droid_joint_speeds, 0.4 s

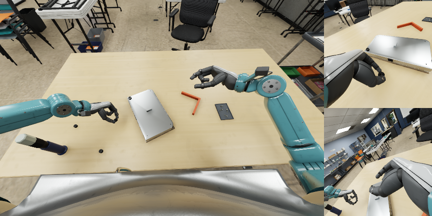R joints 16 41 -8 118 91 -53 43, 445 -138 1057, -15 95 -28, 99 14 -7, 19, tips 15 23 124, 15 70 126, 6 44 74. L joints 65 70 -91 112 76 -32 35, 398 233 851, -29 -37 -88, -94 29 19, 6, tips 16 -32 124, 16 -61 125, 7 -44 67. Torso joints 327. Base. Head -1 58. Camera 131 -2 1368, 53 -1 -85, -2 -100 0

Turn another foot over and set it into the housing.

[-0.50, -0.51, -0.24, 0.34, -1.10, 0.74, 0.16, 0.81, 0.000, 0.000, 0.000, 0.000, 0.000, 0.000, 0.000, 0.000, 0.000, 0.05, -0.26, 0.15, -0.20, 0.65, -0.18, 0.17, 1.00, 0.000, 0.000, 0.000, 0.000, 0.000, 0.000, 0.000, 0.000, 0.000, 0.000, 0.000, 0.000, 0.000, 0.00, 0.00]
